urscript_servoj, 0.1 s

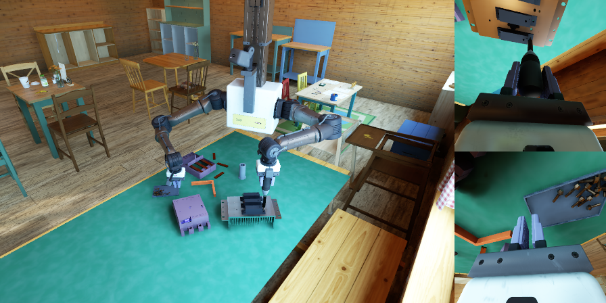R joints 62 49 -79 98 73 -85 -152, 507 -281 60, -6 -2 -100, 34 -94 0, 10. L joints 105 40 -106 89 102 -85 -110, 582 233 280, -1 0 -100, -39 92 0, 37. Torso joints 306. Base. Camera 1535 409 1024, -80 -30 -53, -36 93 0
servoj([1.0895, 0.8577, -1.3765, 1.7065, 1.2684, -1.4904, -2.6518]) # right
rq_move(227) # right
servoj([1.8367, 0.6920, -1.8421, 1.5473, 1.7846, -1.4851, -1.9211]) # left
rq_move(156) # left
set_torso([0.306])
set_base([0.000, 0.000, 0.0000])

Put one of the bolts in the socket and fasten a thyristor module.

servoj([1.0899, 0.8567, -1.3764, 1.7051, 1.2684, -1.4902, -2.6524]) # right
servoj([1.8297, 0.6920, -1.8425, 1.5476, 1.7791, -1.4797, -1.9205]) # left
rq_move(254) # left
